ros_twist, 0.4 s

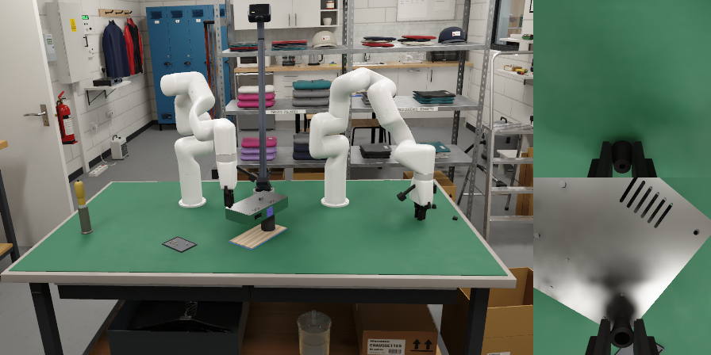R 460 -85 178, 0 0 -100, 100 1 0, 18. L 253 663 32, 0 0 -100, -94 -35 0, 16. Camera 2058 201 797, -94 -8 -32, -8 100 -3

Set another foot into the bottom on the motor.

right_twist: {linear: {x: -0.001, y: 0.001, z: 0.000}, angular: {x: -0.01, y: -0.02, z: 0.00}}
right_gripper: {position: 0.034}
left_twist: {linear: {x: 0.000, y: 0.000, z: 0.000}, angular: {x: 0.00, y: 0.00, z: 0.00}}
left_gripper: {position: 0.009}
